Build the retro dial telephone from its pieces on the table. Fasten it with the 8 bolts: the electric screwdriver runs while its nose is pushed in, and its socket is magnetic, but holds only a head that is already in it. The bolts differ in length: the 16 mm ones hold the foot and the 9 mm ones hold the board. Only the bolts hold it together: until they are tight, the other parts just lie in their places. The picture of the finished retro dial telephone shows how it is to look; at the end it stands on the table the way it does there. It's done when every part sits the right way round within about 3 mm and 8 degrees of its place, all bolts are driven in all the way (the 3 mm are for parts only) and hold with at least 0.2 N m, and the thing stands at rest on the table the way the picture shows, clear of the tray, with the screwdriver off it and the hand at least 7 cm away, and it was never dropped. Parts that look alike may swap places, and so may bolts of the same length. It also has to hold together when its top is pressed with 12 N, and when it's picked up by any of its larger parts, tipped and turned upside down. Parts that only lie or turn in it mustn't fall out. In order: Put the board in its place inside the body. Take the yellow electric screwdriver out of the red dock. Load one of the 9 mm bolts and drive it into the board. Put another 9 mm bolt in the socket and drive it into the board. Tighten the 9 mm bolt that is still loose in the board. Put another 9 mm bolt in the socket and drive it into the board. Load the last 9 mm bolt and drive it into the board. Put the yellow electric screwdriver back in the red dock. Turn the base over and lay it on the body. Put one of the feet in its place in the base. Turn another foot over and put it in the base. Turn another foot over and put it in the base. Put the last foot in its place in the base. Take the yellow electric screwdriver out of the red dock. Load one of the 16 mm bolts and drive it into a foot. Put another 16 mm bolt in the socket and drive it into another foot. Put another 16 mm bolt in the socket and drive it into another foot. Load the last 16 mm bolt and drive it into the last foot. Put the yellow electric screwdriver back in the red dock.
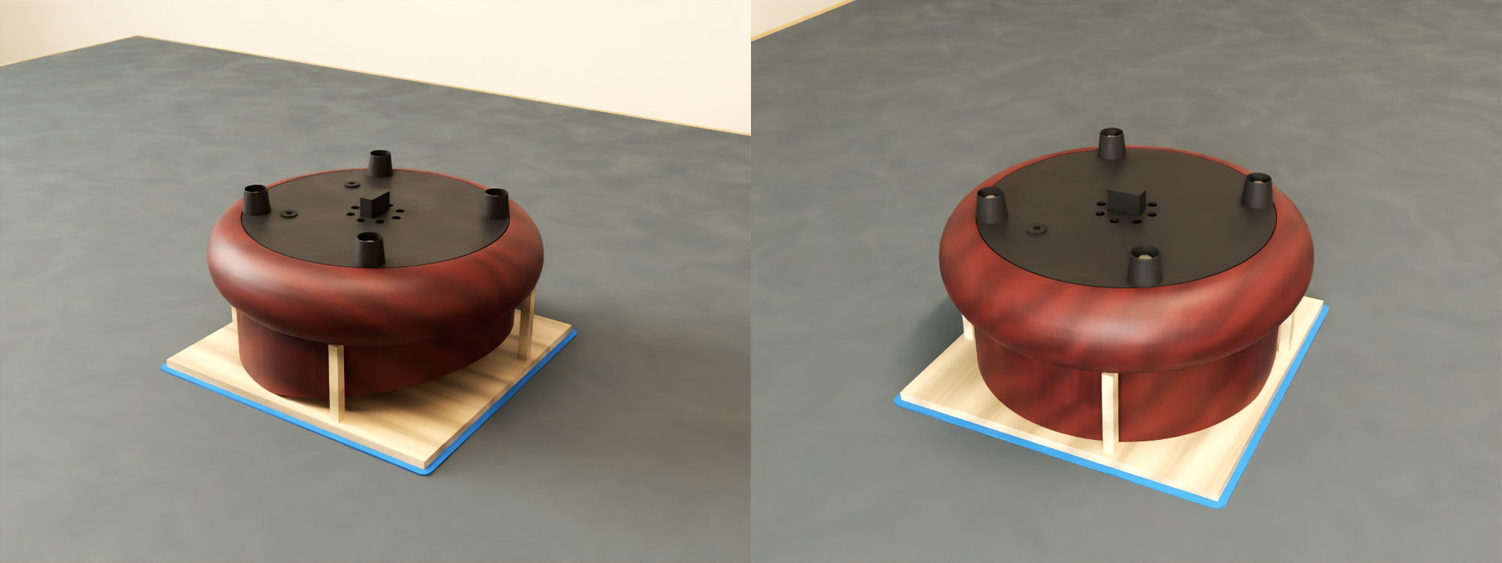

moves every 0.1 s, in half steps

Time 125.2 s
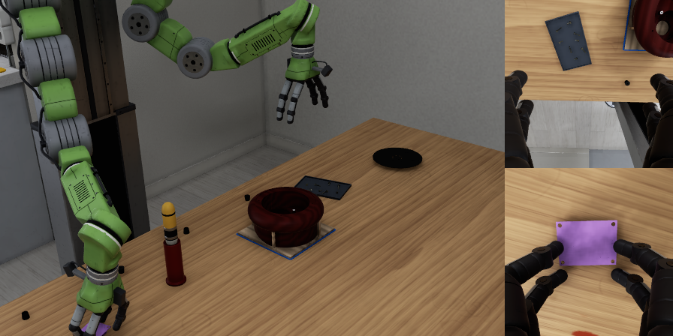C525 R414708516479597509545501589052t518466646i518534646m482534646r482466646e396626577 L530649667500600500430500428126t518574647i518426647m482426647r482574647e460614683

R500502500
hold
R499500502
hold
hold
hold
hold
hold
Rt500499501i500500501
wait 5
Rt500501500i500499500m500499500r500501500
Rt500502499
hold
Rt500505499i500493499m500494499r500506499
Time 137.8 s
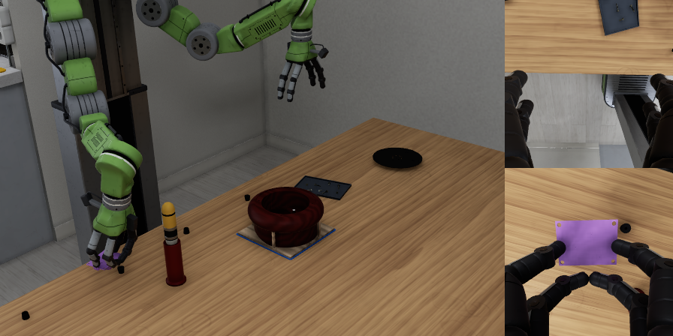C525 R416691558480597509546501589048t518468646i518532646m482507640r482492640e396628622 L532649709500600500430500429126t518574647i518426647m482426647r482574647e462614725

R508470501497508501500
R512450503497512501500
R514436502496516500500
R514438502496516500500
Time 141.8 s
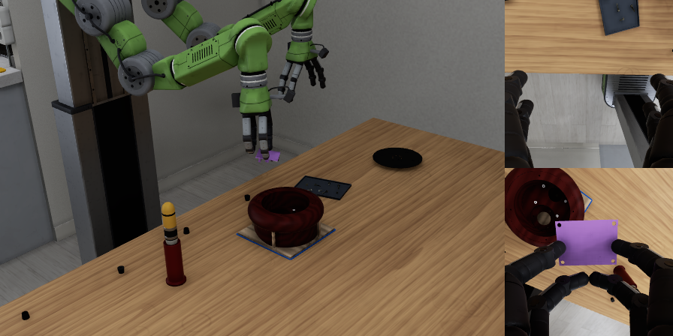C525 R501647597505599487482488402048t518468646i518532646m482507640r482492640e430608634 L533649709500600500430500429126t518574647i518426647m482426647r482574647e462614725

R533542543500544480500e468378536
R531546542500542480500e472384533
R525558542500538480500e473394532
R520570539500534480500e474404528
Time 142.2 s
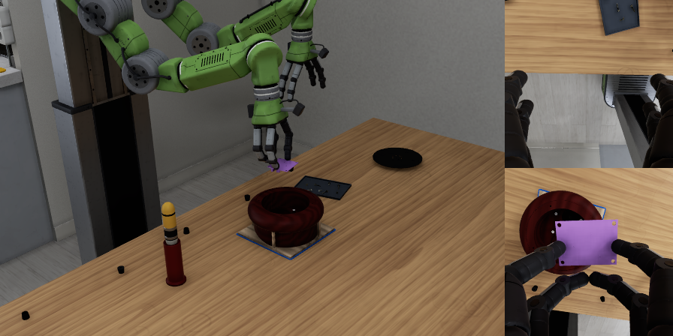C525 R509658606509599486451492413048t518468646i518532646m482507640r482492640e432609639 L533649709500600500430500429126t518574647i518426647m482426647r482574647e462614725

R516582533501530483500e481414522
R513590530500526485500e488424517
R508584526500522485500e494432513
R505572522500518485500e498440510
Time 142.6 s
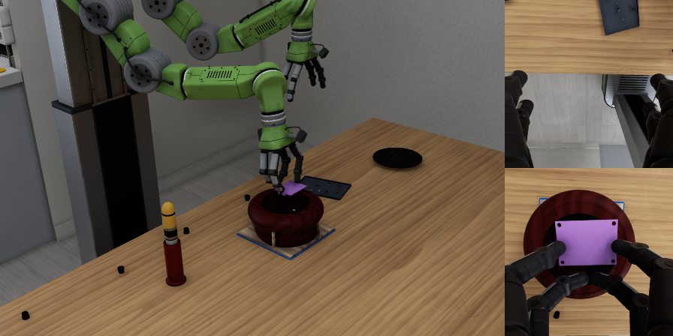C525 R514677612512598485435497424048t518468646i518532646m482507640r482492640e432609642 L533649709500600500430500429126t518574647i518426647m482426647r482574647e462614725

R502552516501512487500e499444506
R497530512500506491500e498448504
R493514506e497450503
R492502503499500493500e496452500
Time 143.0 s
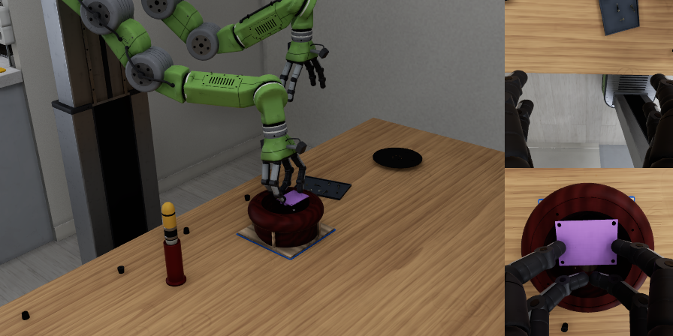C525 R515683614514598485431499428048t518468646i518532646m482507640r482492640e433609643 L533649709500600500430500429126t518574647i518426647m482426647r482574647e462614725

R493498501e496450500
Re498450499
Re500448500
Re500448500
Re500448500
Re500448500
Re500448500
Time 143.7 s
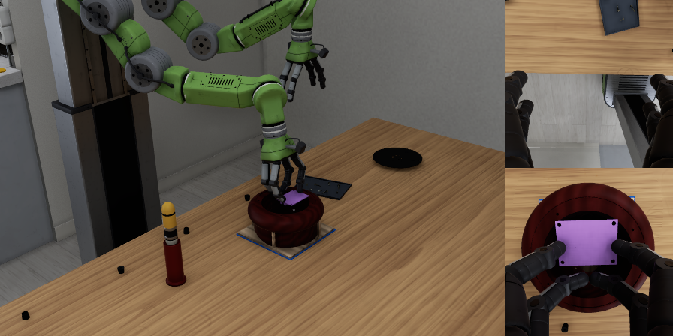C525 R515683614514598485431499428048t518468646i518532646m482507640r482492640e432609643 L533649709500600500430500429126t518574647i518426647m482426647r482574647e462614725

R493494501 L496492500
hold
R496496500 L497496501
hold
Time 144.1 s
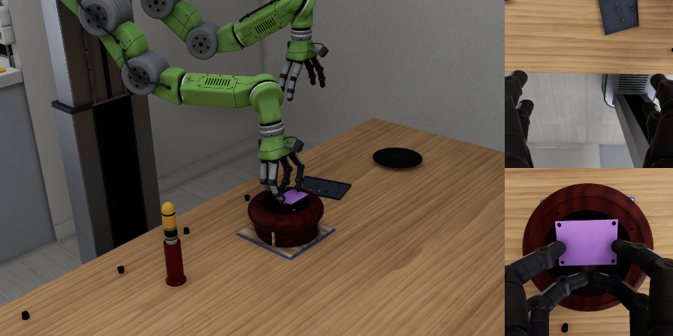C525 R514683614516597484431500428048t518468646i518532646m482507640r482492640e430611644 L532648709500600500430500429126t518574647i518426647m482426647r482574647e462613725

hold
hold
hold
hold
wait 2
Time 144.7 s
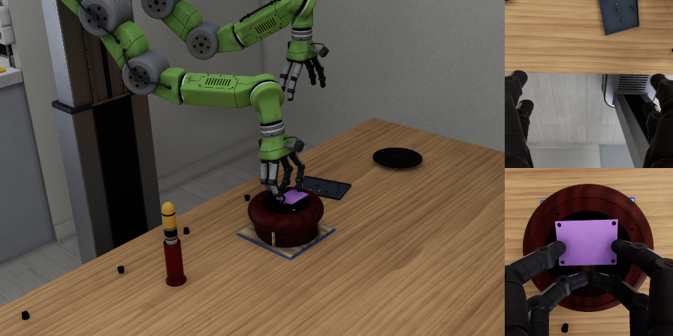C525 R514683614516597485431500428048t518468646i518532646m482507640r482492640e430611644 L533648709500600500430500429126t518574647i518426647m482426647r482574647e462614725

hold
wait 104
R496502500
R495508502
R494516504499500497500
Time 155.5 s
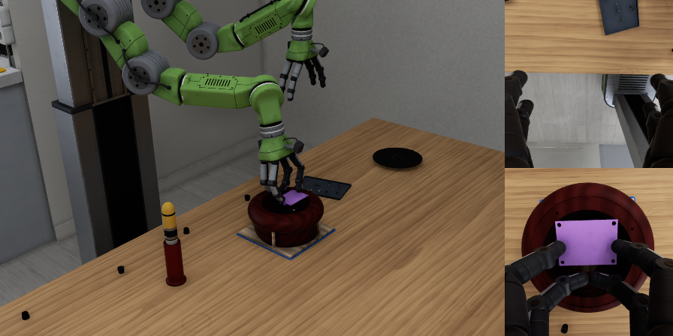C525 R514684614516597485431500428048t518468646i518532646m482507640r482492640e430611644 L533648709500600500430500429126t518574647i518426647m482426647r482574647e462614725

R495524506
R496526505499500497500
R497522503
R496520500e500506500
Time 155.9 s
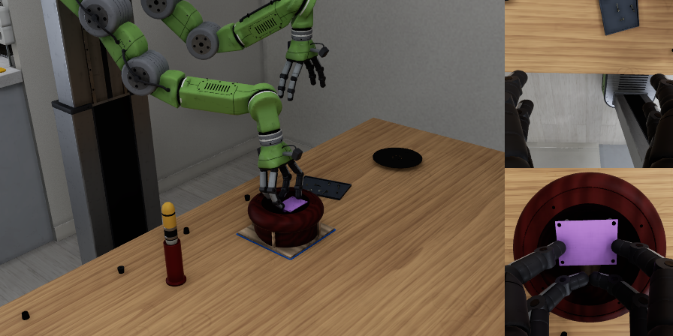C525 R514689615518597484431501428048t518468646i518532646m482507640r482492640e430611644 L533648709500600500430500429126t518574647i518426647m482426647r482574647e462614725

R496518500
R496514500
R498506499
R498502499
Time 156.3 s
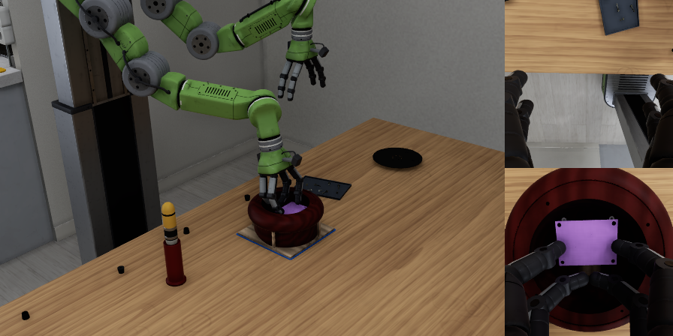C525 R514693615518597484431501428048t518468646i518532646m482507640r482492640e430612644 L533648709500600500430500429126t518574647i518426647m482426647r482574647e462614725

R498500499
hold
hold
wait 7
R497502501 L496504498
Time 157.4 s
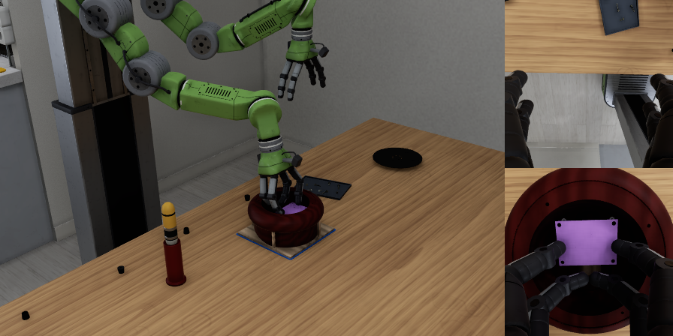C525 R514693615518597484431501428048t518468646i518532646m482507640r482492640e431612644 L533648709500600500430500429126t518574647i518426647m482426647r482574647e462614725

hold
hold
L497498501
hold
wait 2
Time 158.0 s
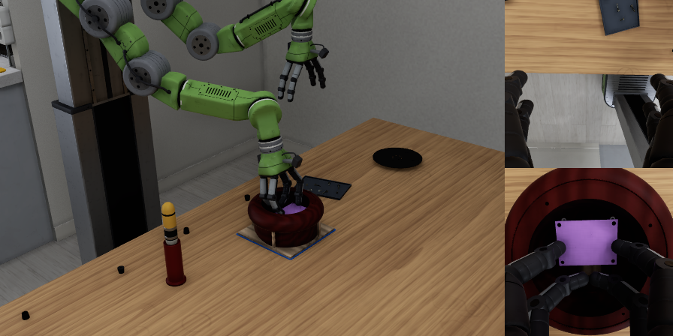C525 R514694615518597484431501428048t518468646i518532646m482507640r482492640e431612644 L533649709500600500430500429126t518574647i518426647m482426647r482574647e462614725

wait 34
R498500499
R500500496
R501500494502500501500
R500500496
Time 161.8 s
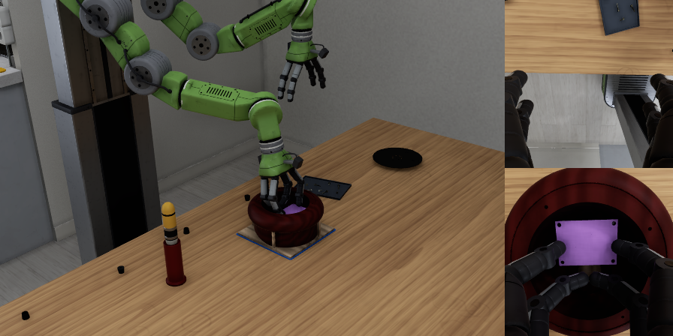C525 R514694614518597484431501428048t518468646i518532646m482507640r482492640e432610643 L533649709500600500430500429126t518574647i518426647m482426647r482574647e462614725

R499500497
R498502499
R498504499
R497504501e507500499
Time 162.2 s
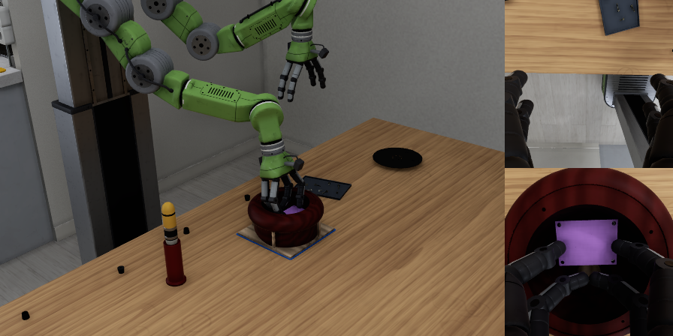C525 R515695614517597485431501428048t518468646i518532646m482507640r482492640e433609643 L533649709500600500430500429126t518574647i518426647m482426647r482574647e462614725

R497504501499500502500
R497504501
R497504501
R496506500
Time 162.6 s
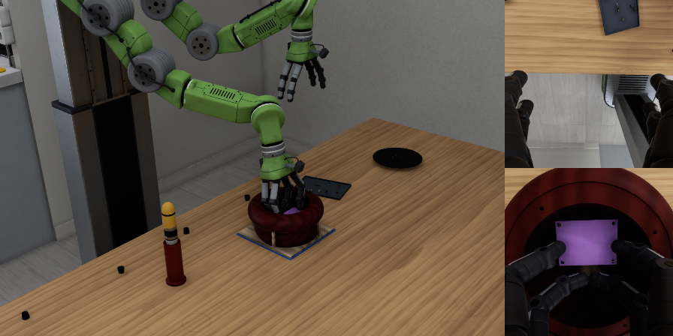C525 R515696614516597484431500428048t518468646i518532646m482507640r482492640e434609643 L533649709500600500430500429126t518574647i518426647m482426647r482574647e462614725

R496504498
R496504500
hold
hold
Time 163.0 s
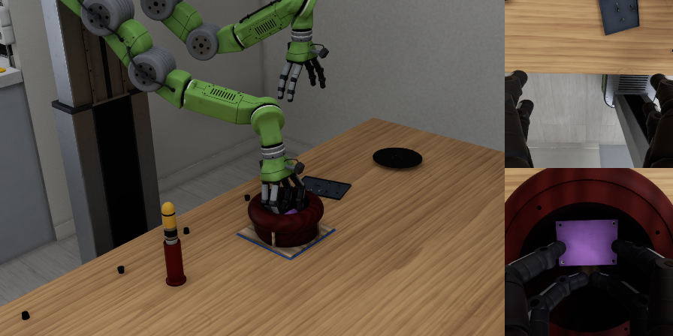C525 R515697614517597484431500428048t519468646i518532646m482507640r482492640e435609643 L532649709500600500430500429126t518574647i518426647m482426647r482574647e462614725

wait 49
Rt500517495i500474492m500503501r500498501
Rt500510498i500485497m500512505r500489505
Rt500501500i500497500m500522507r500478507
Rt500498500i500502500m500523505r500477505
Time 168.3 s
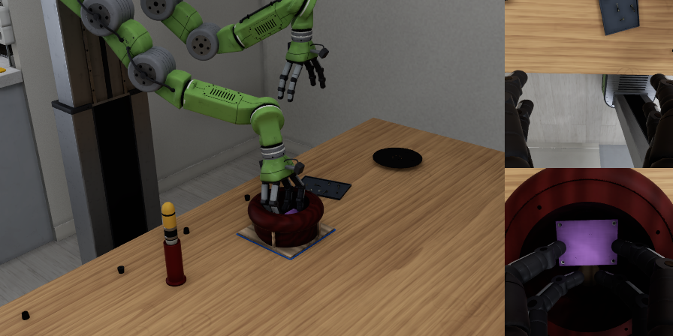C525 R515697614517597484431500428048t519468646i518532647m482517644r482483644e435609643 L533649709500600500430500429126t518574647i518426647m482426647r482574647e462614725

Rt500497500
Ri500502500m500511501
Rm500512501r500490501
Rm500513501r500489501
Rm500514500r500487501
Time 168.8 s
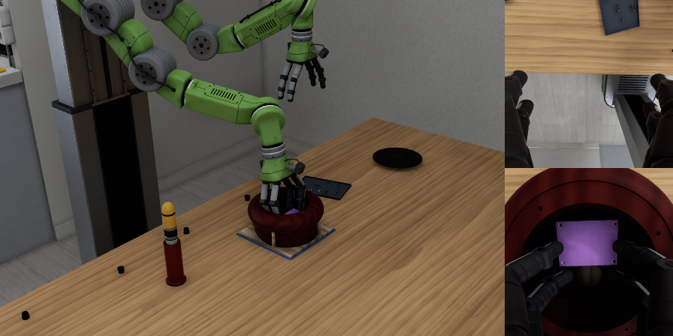C525 R515697614517597485431500428052t519466646i518534647m482527646r482473646e435608643 L533649709500600500430500429126t518574647i518426647m482426647r482574647e462614725

Rm500515500r500486500
Rm500516500r500485500
Rm500517500r500484500
Rm500518500r500483500
Rm500520500r500482500
Rm500521499r500481500
Ri500502500m500522499r500479499
Rm500523499r500478499
Rm500524499r500477499
Rm500525498r500476499
R493498501m500526498r500475498
R493494501m500527498r500474498
R493490501m500527498r500473498
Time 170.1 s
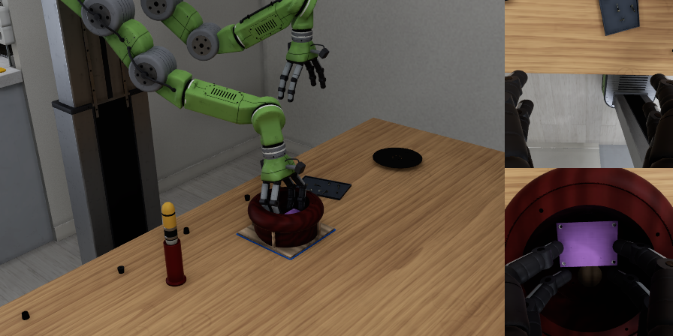C525 R515697614517597485431501428052t519466646i518534647m482530646r482470646e435609643 L533649709500600500430500429126t518574647i518426647m482426647r482574647e462614725

R492486503t500501500i500499500m500508500r500492500
R489486504t500504500i500493499m500495499r500505499
R489486504t500509498i500486497m500484497r500516497
R493488501t500515497i500478495m500476494r500525494e493512501
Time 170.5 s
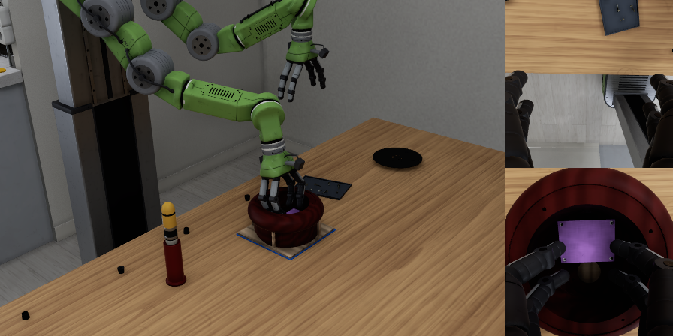C525 R514694614516597485431500428042t519470646i518528646m482527646r482472645e433610643 L533649709500600500430500429126t518574647i518426647m482426647r482574647e462614725

Rt500516496i500478493m500477493r500524493
Rt500496502i500509503m500511503r500490503
Rt500490503
Ri500517505
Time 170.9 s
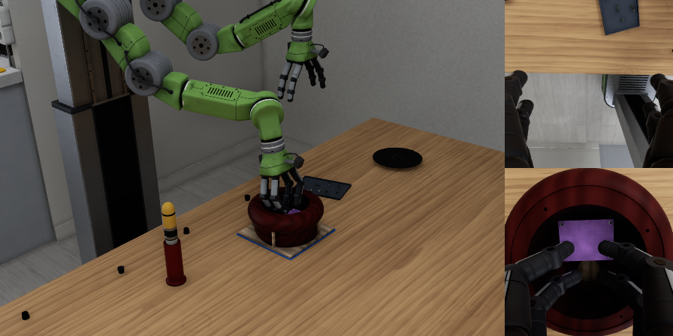C525 R514693614517597484431500428033t519474646i518523646m482522645r482478645e432611643 L533649709500600500430500429126t518574647i518426647m482426647r482574647e462614725

Ri500507501
hold
hold
hold
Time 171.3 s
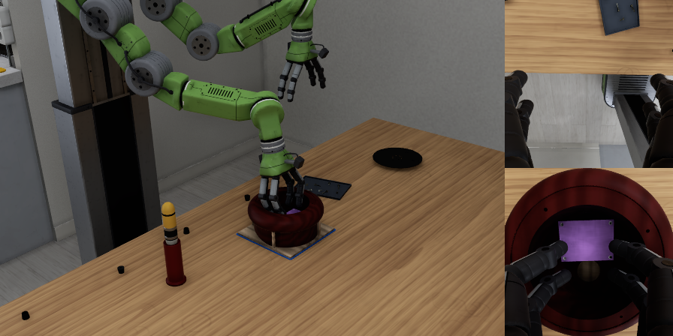C525 R514693614517597484431500428043t519470647i518530647m482530647r482471647e432612643 L533649709500600500430500429126t518574647i518426647m482426647r482574647e462614725

hold
hold
hold
hold
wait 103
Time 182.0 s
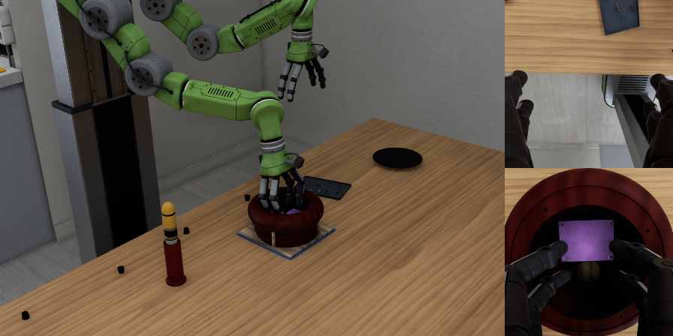C525 R514693614517597484431500428043t519470647i518530647m482530647r482471647e432612643 L533649709500600500430500429126t518574647i518426647m482426647r482574647e462614725

R497492501
R497480501
R497468501
R496458500
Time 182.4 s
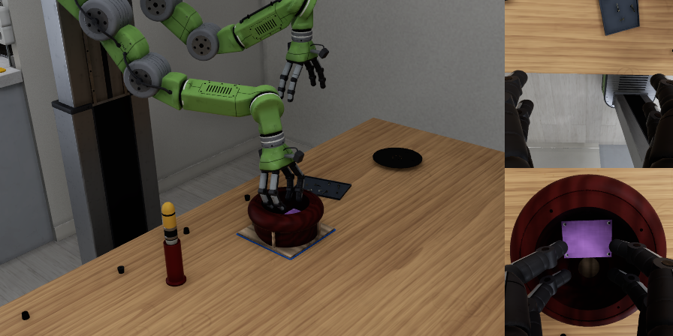C525 R514690614517597484431500428043t519470647i518530647m482530647r482471647e431613644 L533649709500600500430500429126t518574647i518426647m482426647r482574647e462614725

R496456498
R497464497
R499474497
R498486499
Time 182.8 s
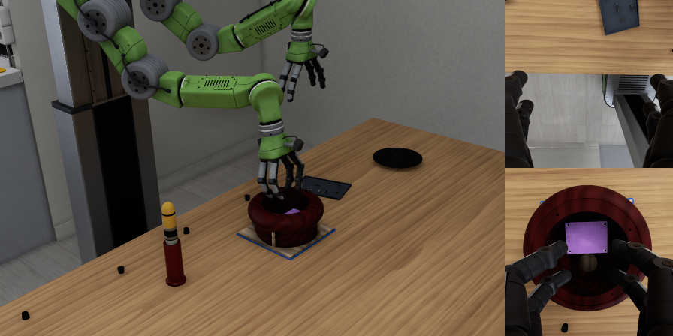C525 R514682614517597484431500428043t519470647i518530647m482530647r482471647e430614644 L533649709500600500430500429126t518574647i518426647m482426647r482574647e462614725

hold
hold
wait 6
L497496501
Re500510500
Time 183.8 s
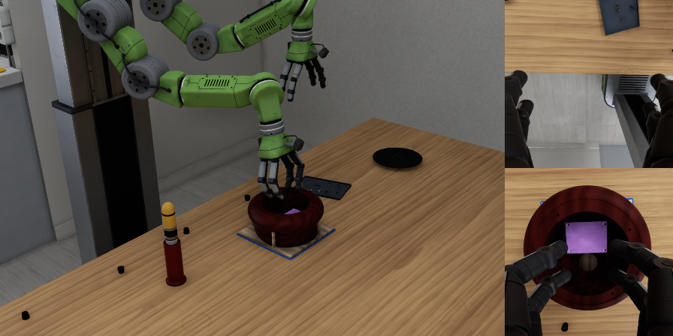C525 R514682614517597484431500428043t519470647i518530647m482530647r482471647e430614644 L533649709500600500430500429126t518574647i518426647m482426647r482574647e462614725

R498496499e500522500
Re500528500
Re500530500 L496496498
Re501534498
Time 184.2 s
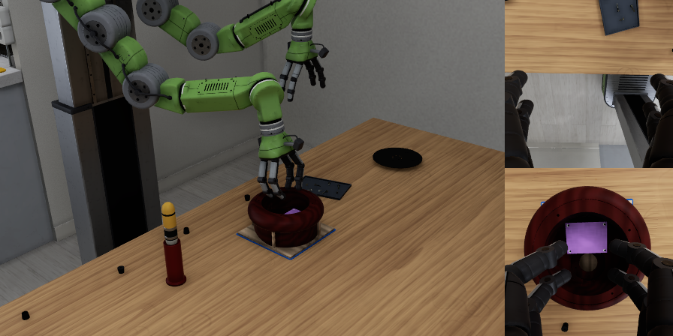C525 R514681614517597484431500428043t519470647i518530647m482530647r482471647e429620644 L533649709500600500430500429126t518574647i518426647m482426647r482574647e462614725

Re503536499
Re503532499 L497498501
R497500501e503528499
R497500501e503522499 L497500501
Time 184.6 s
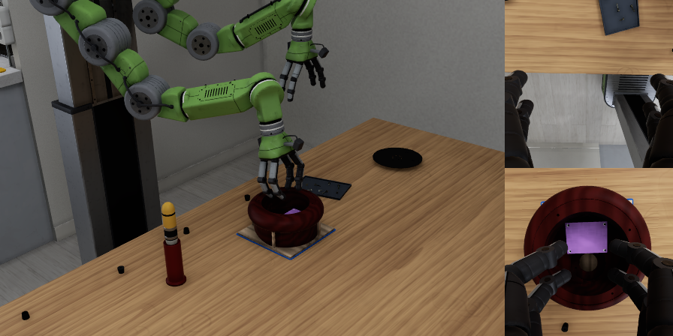C525 R514682614517597484431500428043t519470647i518530647m482530647r482471647e430627644 L533649709500600500430500429126t518574647i518426647m482426647r482574647e462614725

hold
hold
hold
hold
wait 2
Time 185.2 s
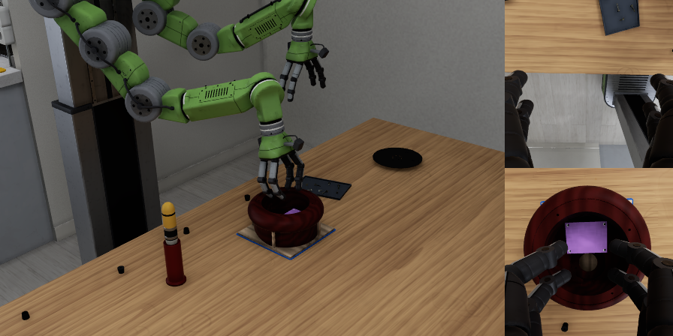C525 R514682614517597484431500428043t519470647i518530647m482530647r482471647e430629644 L533649709500600500430500429126t518574647i518426647m482426647r482574647e462614725

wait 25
R498494499
R498480499
R498472499
hold
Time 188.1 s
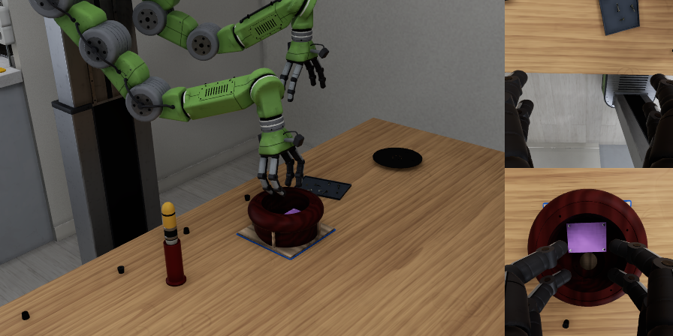C525 R514678613517597484431500428043t519470647i518530647m482530647r482471647e430628644 L533649709500600500430500429126t518574647i518426647m482426647r482574647e462614725

hold
hold
hold
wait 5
B504504500
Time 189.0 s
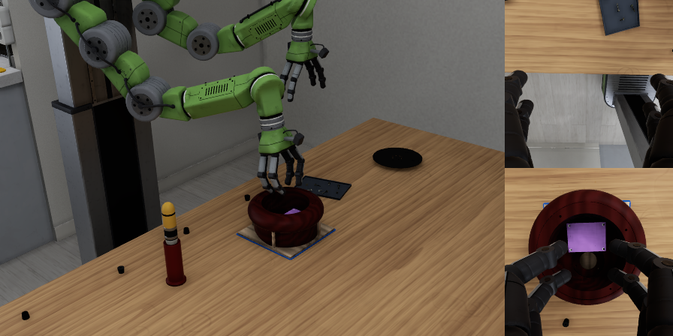C525 R514678613517597484431500428043t519470647i518530647m482530647r482471647e431628644 L533649709500600500430500429126t518574647i518426647m482426647r482574647e462614725

B513512500
B519518500
L509506500 B518517500
hold
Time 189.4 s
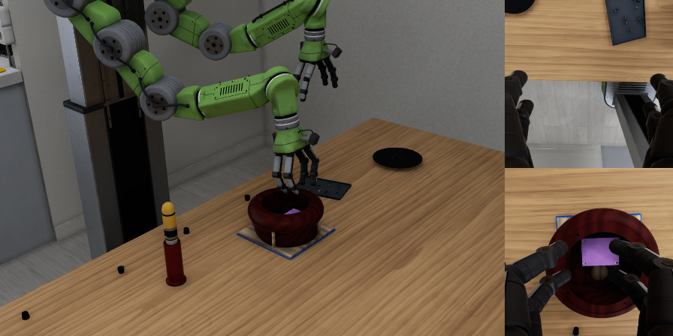C525 R523678613517597484431500428043t519470647i518530647m482530647r482471647e440628643 L542649709500600500430500429126t518574647i518426647m482426647r482574647e471614725

hold
R479488502
hold
hold
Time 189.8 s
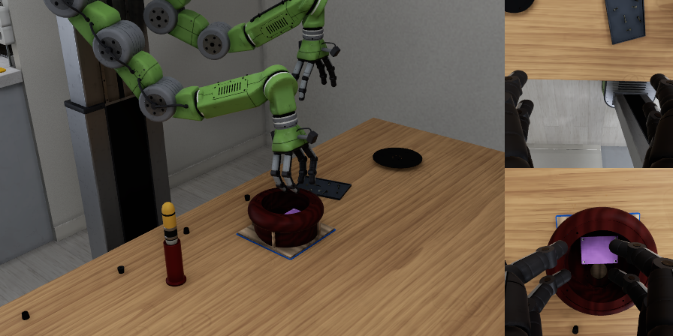C525 R522677613517597484431501428043t519470647i518530647m482530647r482471647e439629644 L540648709501600500430500429126t518574647i518426647m482426647r482574647e471614725

hold
hold
R506502501500500500500
hold
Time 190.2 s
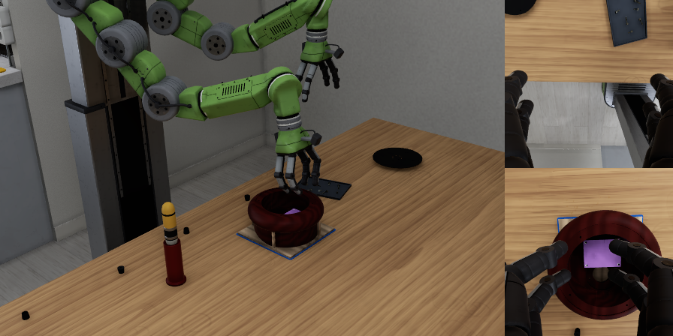C525 R525678613516597484431500428043t519470647i518530647m482530647r482471647e440628643 L543650709499600500430500429126t518574647i518426647m482426647r482574647e472614725

hold
hold
hold
hold
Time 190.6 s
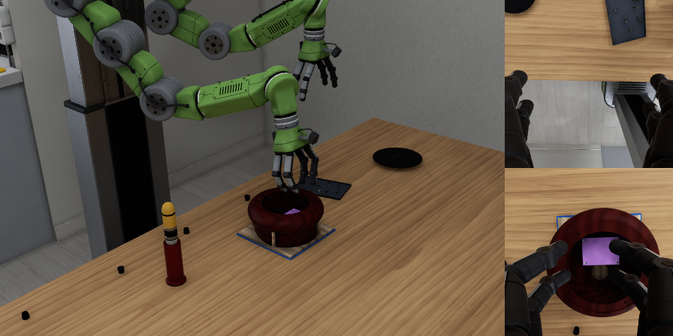C525 R523678613517597484431500428043t519470647i518530647m482530647r482471647e440629643 L542649709500600500430500429126t518574647i518426647m482426647r482574647e472614725

hold
L500500500
hold
hold
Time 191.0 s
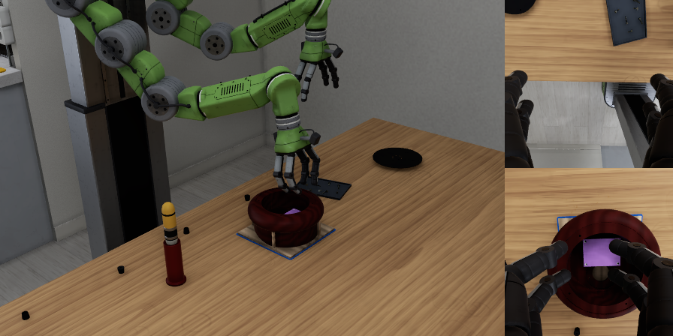C525 R524678613517597484431500428043t519470647i518530647m482530647r482471647e440628643 L542649709500600500430500429126t518574647i518426647m482426647r482574647e472614725

hold
hold
hold
hold
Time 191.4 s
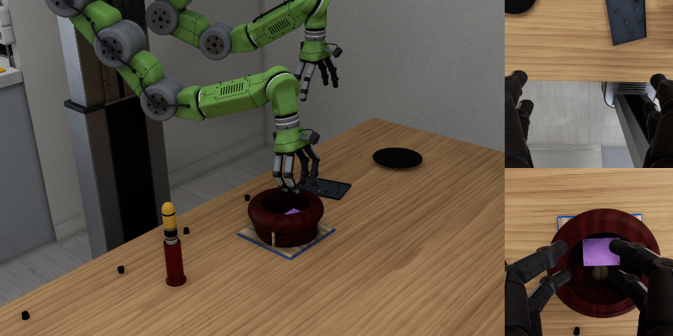C525 R524678613517597484431500428043t519470647i518530647m482530647r482471647e440628643 L542649709500600500430500429126t518574647i518426647m482426647r482574647e472614725

hold
hold
hold
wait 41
R496498498500498500500 L496500498500502500500
